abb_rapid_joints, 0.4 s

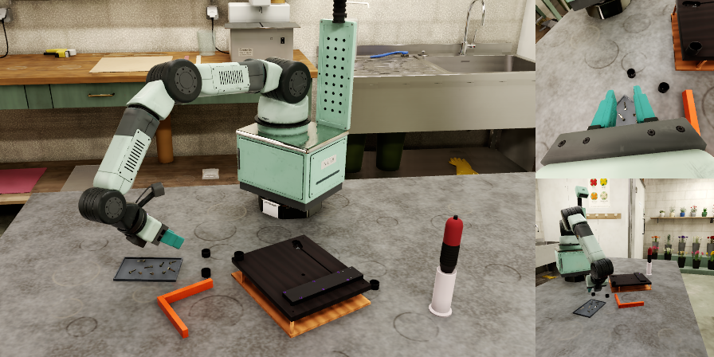R joints 8 76 17 61 -11 91 14, 449 -16 79, -74 5 -67, 10 99 -3, 32. Camera 1141 840 712, -71 -58 -40, -63 78 0
MoveAbsJ [8.1,76.2,16.6,61.4,-10.7,91.4,14.3], vmax, fine, tool0;
g_MoveTo 31.9;

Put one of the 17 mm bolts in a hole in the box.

MoveAbsJ [8.7,83.9,16.0,52.3,-10.9,95.1,10.8], vmax, fine, tool0;
